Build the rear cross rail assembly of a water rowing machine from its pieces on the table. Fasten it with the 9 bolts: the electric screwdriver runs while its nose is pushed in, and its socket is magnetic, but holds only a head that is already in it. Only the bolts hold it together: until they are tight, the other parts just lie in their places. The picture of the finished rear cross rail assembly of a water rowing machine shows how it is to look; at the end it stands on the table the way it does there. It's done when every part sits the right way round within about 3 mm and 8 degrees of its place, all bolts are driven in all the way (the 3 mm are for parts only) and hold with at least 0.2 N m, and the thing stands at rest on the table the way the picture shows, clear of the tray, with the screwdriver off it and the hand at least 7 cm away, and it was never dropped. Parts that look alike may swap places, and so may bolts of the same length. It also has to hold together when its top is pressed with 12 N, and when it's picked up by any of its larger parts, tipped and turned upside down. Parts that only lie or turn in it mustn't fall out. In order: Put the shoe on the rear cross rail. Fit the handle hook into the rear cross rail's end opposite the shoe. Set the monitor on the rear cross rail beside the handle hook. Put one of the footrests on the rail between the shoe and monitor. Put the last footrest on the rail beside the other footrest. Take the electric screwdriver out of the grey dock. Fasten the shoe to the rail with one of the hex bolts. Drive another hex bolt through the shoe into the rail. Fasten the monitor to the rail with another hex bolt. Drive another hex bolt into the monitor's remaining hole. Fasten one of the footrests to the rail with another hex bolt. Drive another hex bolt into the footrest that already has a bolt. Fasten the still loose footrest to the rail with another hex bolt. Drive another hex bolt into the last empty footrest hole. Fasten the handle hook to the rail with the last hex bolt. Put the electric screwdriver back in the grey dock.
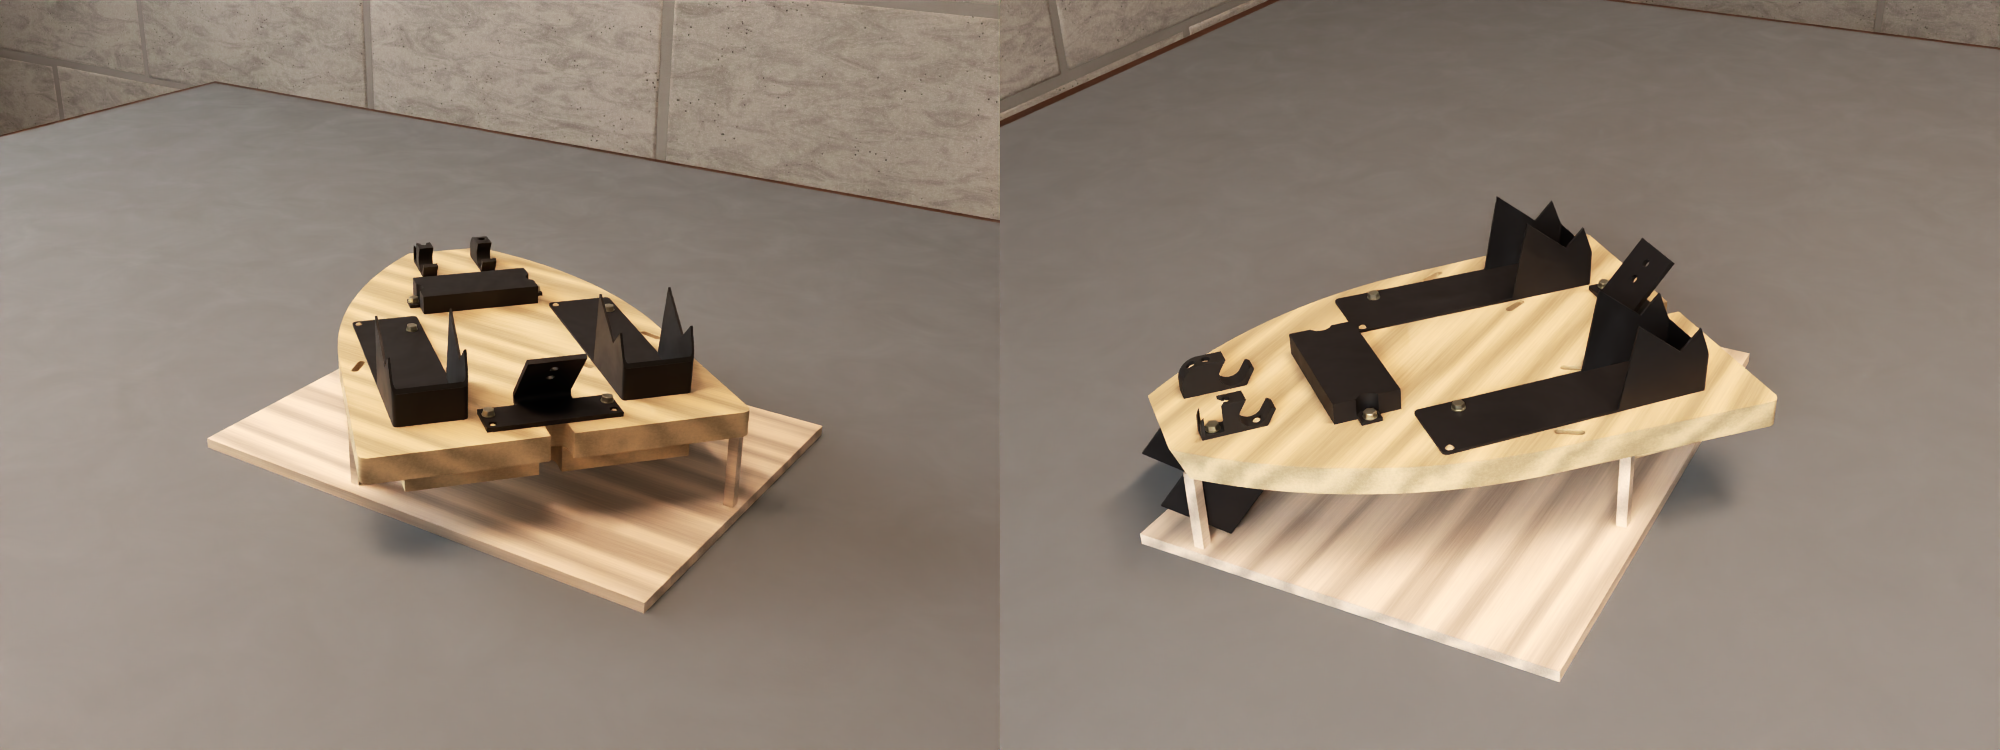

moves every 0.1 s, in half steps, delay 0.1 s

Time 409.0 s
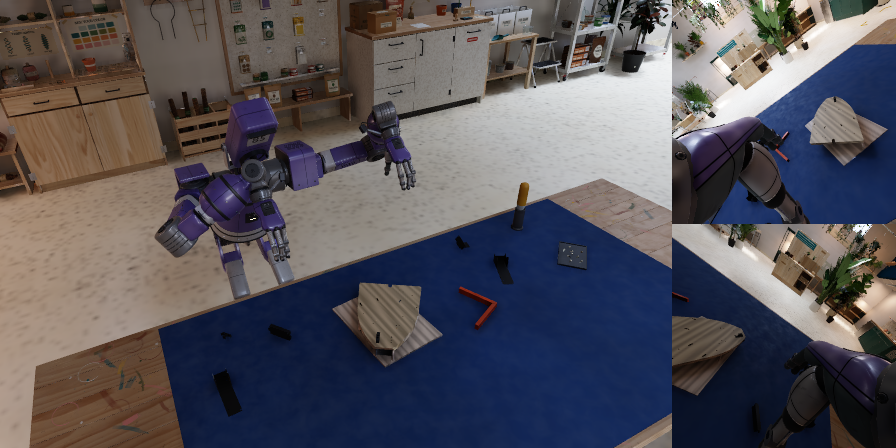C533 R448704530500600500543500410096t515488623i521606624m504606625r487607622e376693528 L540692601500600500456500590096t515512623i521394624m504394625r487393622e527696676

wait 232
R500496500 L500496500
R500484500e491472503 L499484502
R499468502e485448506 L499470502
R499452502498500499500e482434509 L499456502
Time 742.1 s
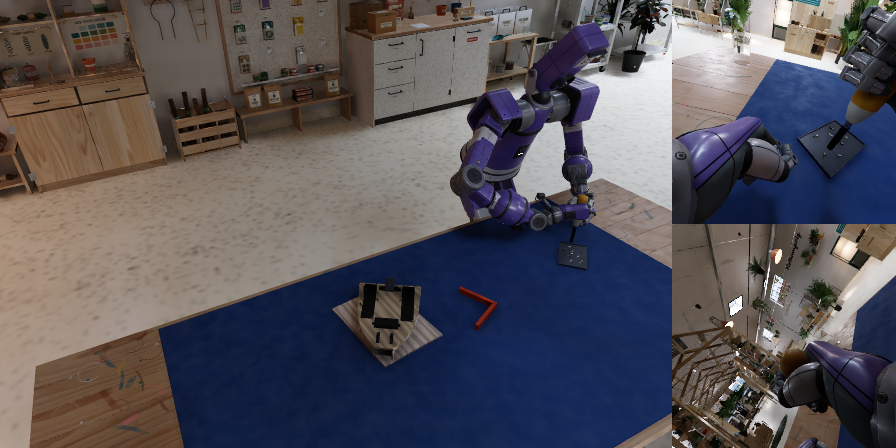C533 R718730624570487570569490428000t535562604i520535572m505535571r491530567e605706618 L719770636444574463429480567000t535435602i521458564m505460564r490462558e757747739

hold
hold
Rt499511493
hold
hold
hold
Ri501507482
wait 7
Rm502507481
hold
hold
hold
hold
Rm501506481
hold
hold
hold
hold
hold
hold
Rm500507481
R499502502
R499506502
R499508502500500500500
R501510503
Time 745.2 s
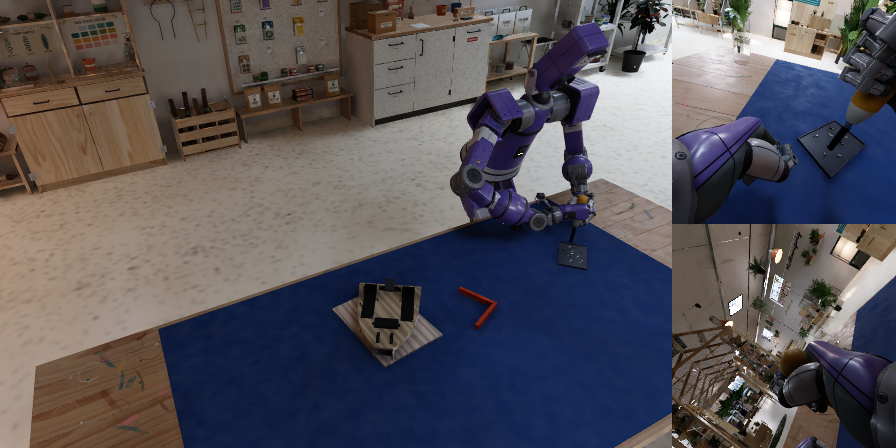C533 R718731624570488570569490428000t535562604i519535572m505535571r491530567e605706618 L719770636444574463429480567000t535435602i521458564m505460564r490462558e757747739

R501510503i502507482
R501512503t498511493
R499512502
R499510502
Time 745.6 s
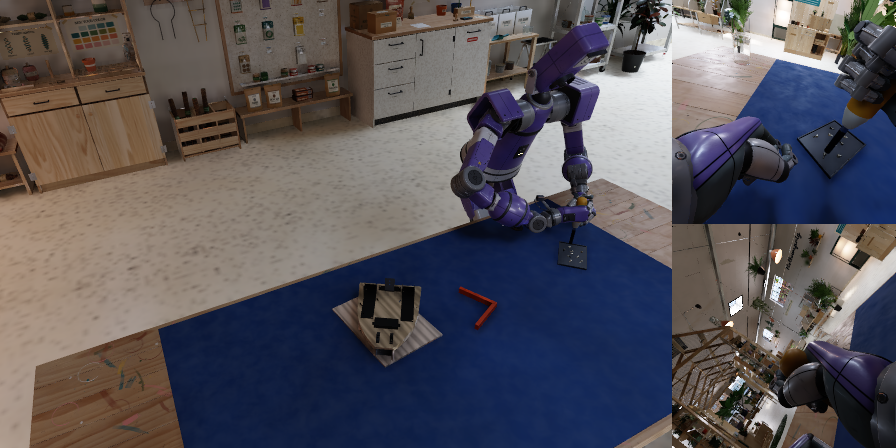C533 R718733625570487570569490428000t535562604i520535572m505535571r491530567e606708618 L719770636444574463429480567000t535435602i521458564m505460564r490462558e757747739

R499506502498500499500
R500504500
R500504500
R500504500
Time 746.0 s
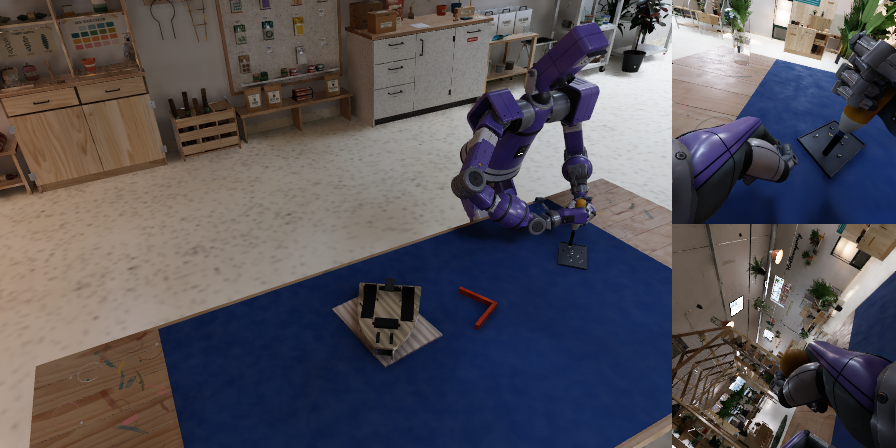C533 R718735625570487570569489428000t535562604i520535572m505535571r491530567e606709618 L719770636444574463429480567000t535435602i521458564m505460564r490462558e757747739

R500506500m501507481
R500506500t499511493
R500498500
hold
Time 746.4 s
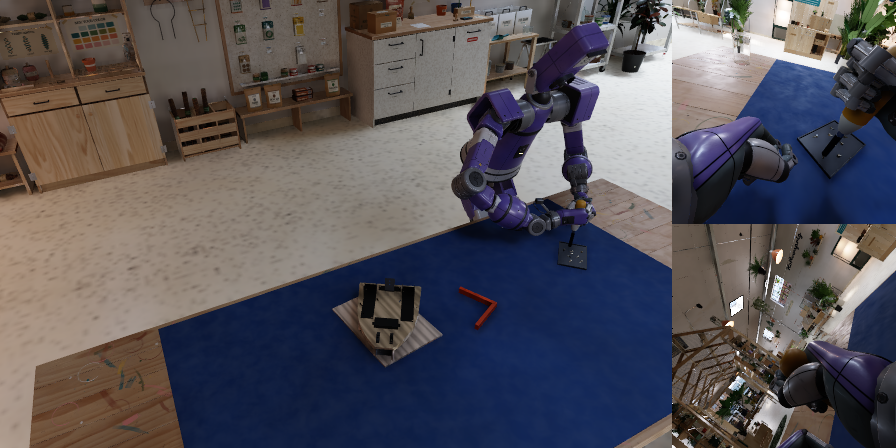C533 R718736625570487570569489429000t535562604i520535572m505535571r491530567e606709618 L719770636444574463429480567000t535435602i521458564m505460564r490462558e757747739

hold
hold
hold
hold
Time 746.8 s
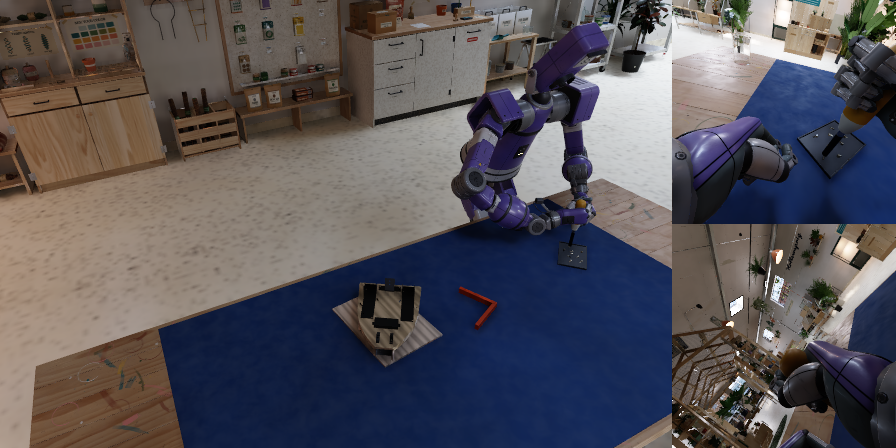C533 R718735625570487570569489428000t535562604i520535572m505535571r491530567e606709618 L719770636444574463429480567000t535435602i521458564m505460564r490462558e757747739

hold
R499500502499494502500r499510484
R496502505499488502500
R494502506499482502500
R491502510499476502500
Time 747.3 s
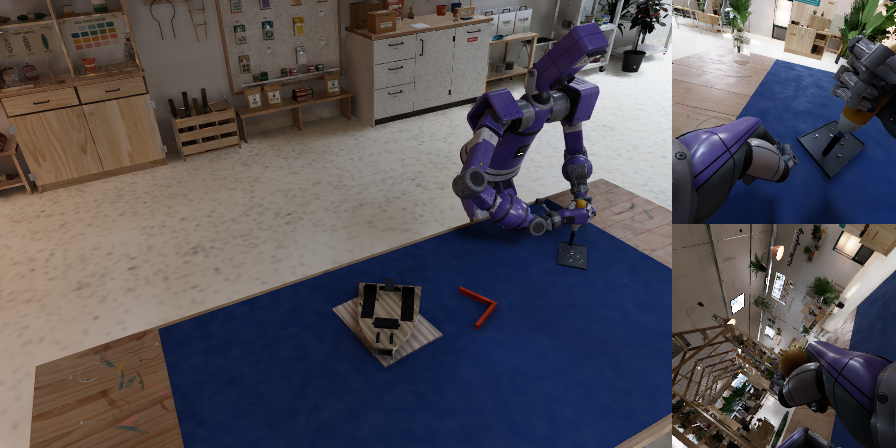C533 R718735625568487573572490431000t535562604i520535572m505535571r491530567e607708618 L719770636444574463429480567000t535435602i521458564m505460564r490462558e757747739

R488502511500468500500
R486502512500464500500
R483502513499462502500
R482502515499462502500r500510485
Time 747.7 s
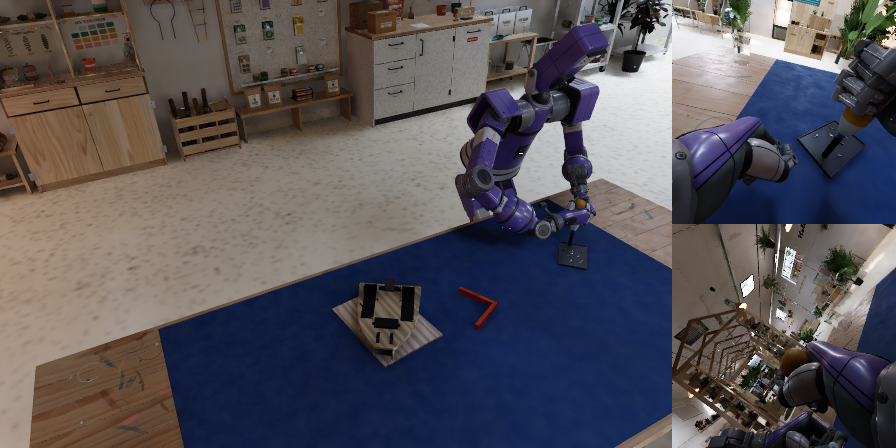C533 R715736628551487585584490447000t535562604i520535572m505535571r491530566e612705614 L719770636444574463429480567000t535435602i521458564m505460564r490462558e757747739

R482500515500462500500
R482500515500464500500
R483500513500470500500
R486500512500476500500
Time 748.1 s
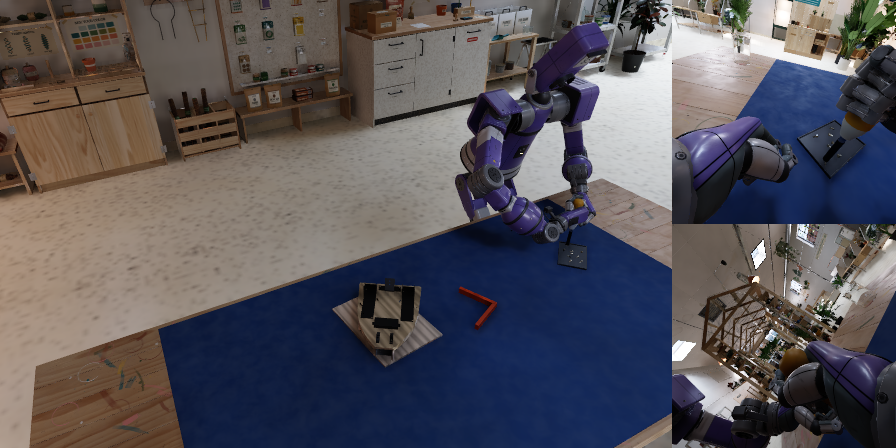C533 R710736632527487595595490472000t535562604i520535572m505535571r491530566e619702610 L719770636444574463429480567000t535435602i521458564m505460564r490462558e757747739

R490500511500484500500
R494500511500492500500
R496500511i501507482
R496500511
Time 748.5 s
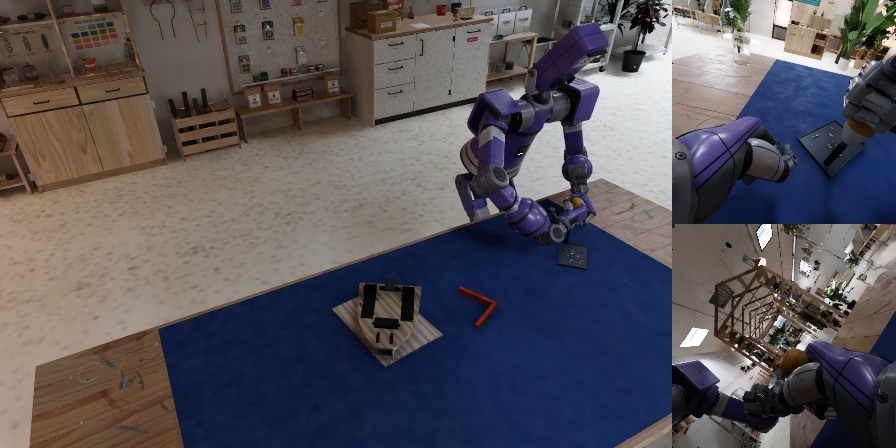C533 R707736634516488598598490483000t535562604i520535572m505535571r491530566e622702609 L719770636444574463429480567000t535435602i521458564m505460564r490462558e757747739

R495498509
R493500508
hold
hold
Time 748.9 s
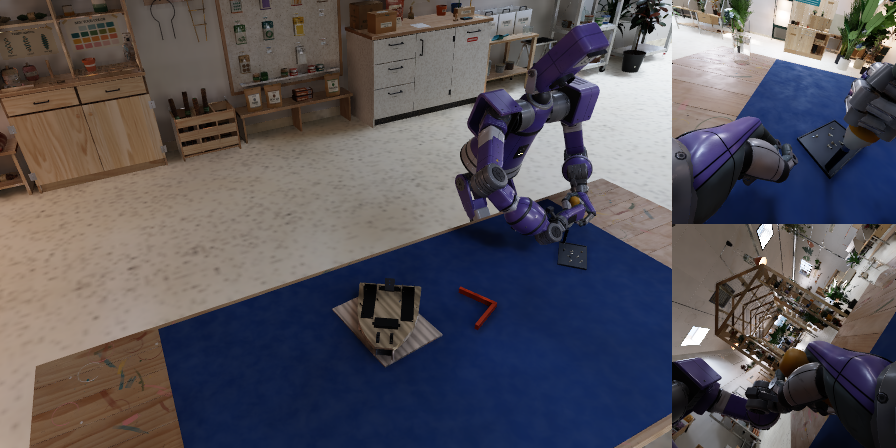C533 R706736636515488598598490483000t535562604i519535572m505535571r491530566e621702609 L719770636444574463429480567000t535435602i521458564m505460564r490462558e757747739

hold
hold
Re480540523
R499498502
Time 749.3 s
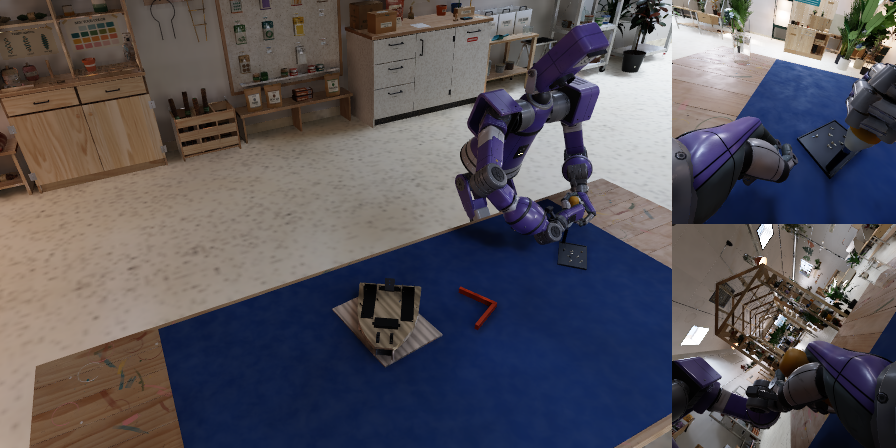C533 R706736636515489598598490484000t535562604i519535572m505535571r491530566e619704611 L719770636444574463429480567000t535435602i521458564m505460564r490462558e757747739

R496492499
R503488497501502503500
R514488496500510506500
R527494496498518514500m501507482
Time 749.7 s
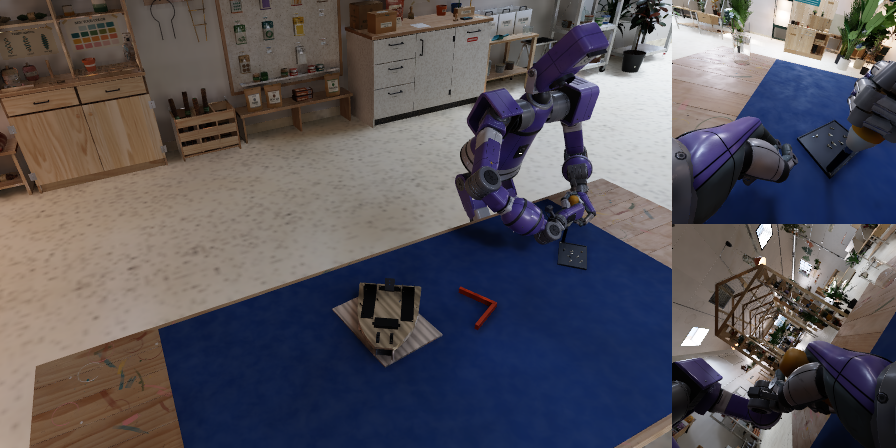C533 R706735636516488598598491483000t535562604i519535572m505535571r491530566e617706612 L719770636444574463429480567000t535435602i521458564m505460564r490462558e757747739

R540498499495528522500
R554504497493536527500r499510486
R561510493493540529500
R561514486492542531500
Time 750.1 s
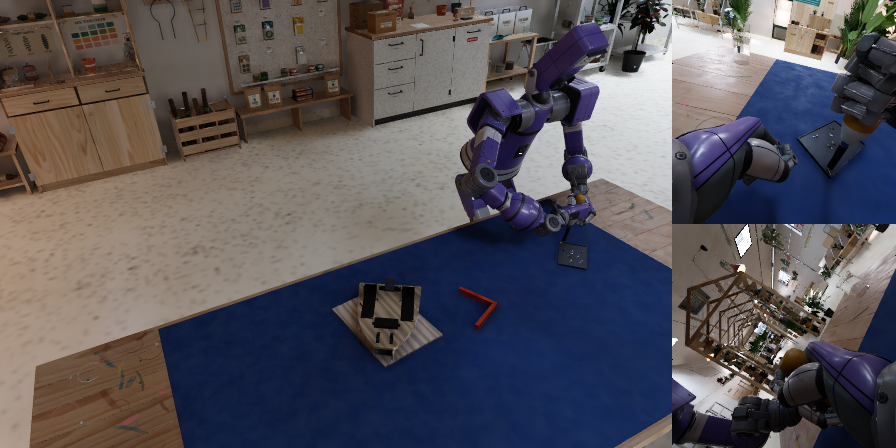C533 R715735635534493594594503466000t535562604i519535572m506535571r491530566e613703612 L719770636444574463429480567000t535435602i521458564m505460564r490462558e757747739

R557518479494542532500
R553520473494542532500i502507482
R552524471492542531500
R548526469492542531500
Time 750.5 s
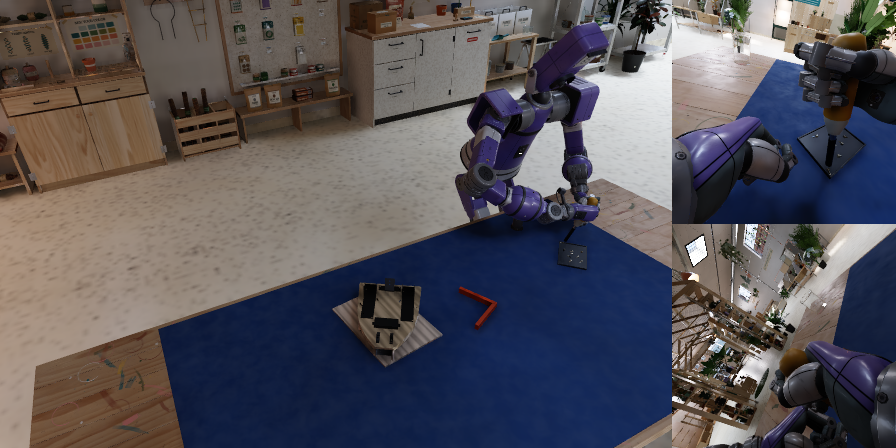C533 R728739631560506580578520440000t535562604i519535572m506535571r491530566e613703612 L719770636444574463429480567000t535435602i521458564m505460564r490462558e757747739

R547528467491542533500
R543526466491542533500
R540526462493542534500
R533528458494542532500
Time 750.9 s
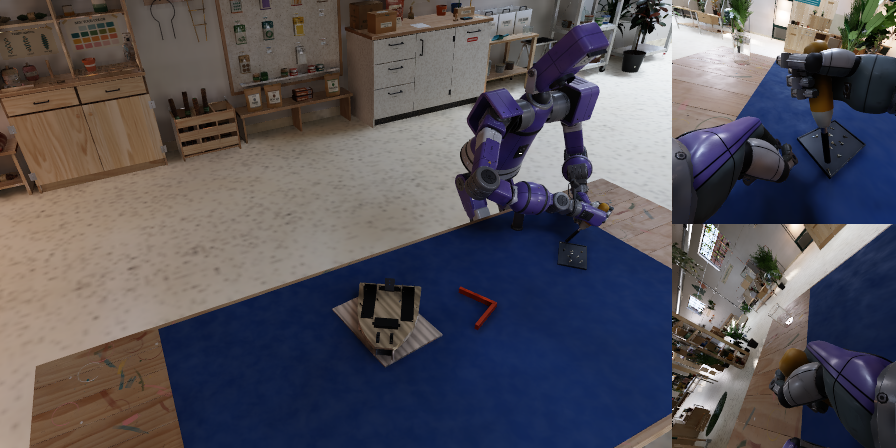C533 R738746623577525559552531420000t535563604i520535572m506535571r491530566e617707612 L719770636444574463429480567000t535435602i521458564m505460564r490462558e757747739

R526532454494542532500
R520534452491542533500e556512491
R518534451491540533500r500511487
R517534449493542534500
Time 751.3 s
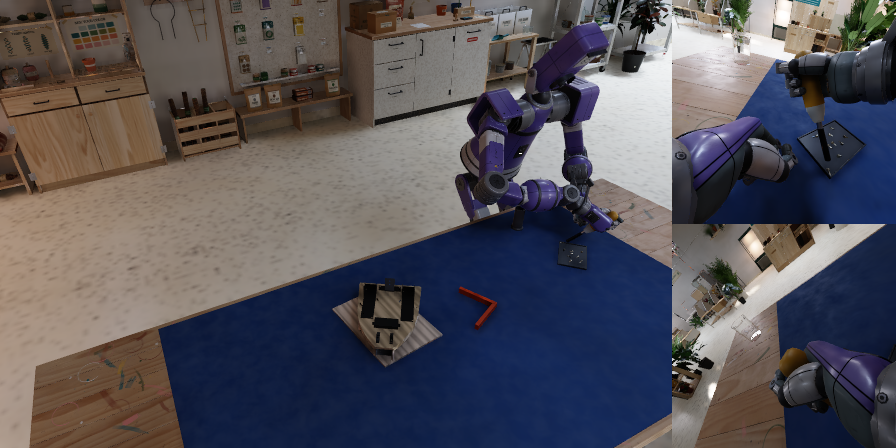C533 R744753613583544535519536409000t535563604i520535572m506535571r491530566e626711612 L719770636444574463429480567000t535435602i521458564m505460564r490462558e757747739

R509532448494542532500
R502530450493540534500
R495530450493540534500m500507482e568500497
R494530454494538532500r499511487
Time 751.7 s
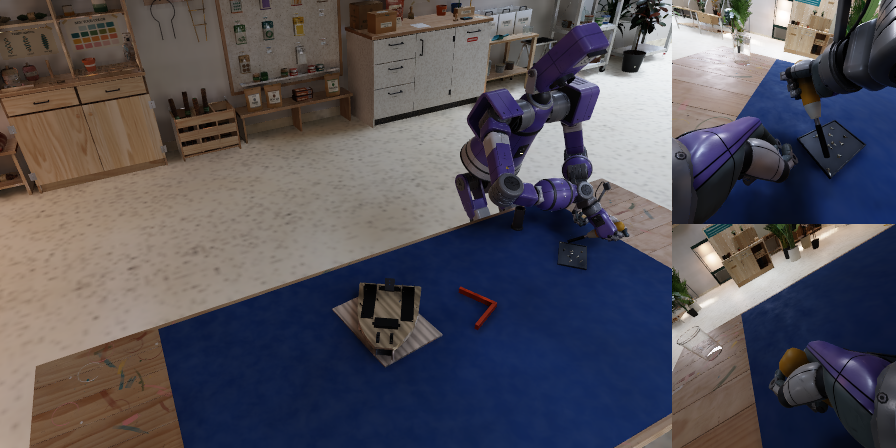C533 R745761602577563509485533407000t535563604i520535572m506535571r491530566e639713611 L719770636444574463429480567000t535435602i521458564m505460564r490462558e757747739

R488528460493534527500
R486526472495526522500
R490524486498514512500
R494522498
